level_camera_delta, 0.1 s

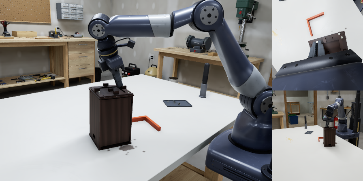R -53 219 817, 28 91 29, 46 14 -88, 6. Base. Camera 436, 2 29 96, 100 -6 0

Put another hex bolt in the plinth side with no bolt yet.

R499501500500500500494 B500500500
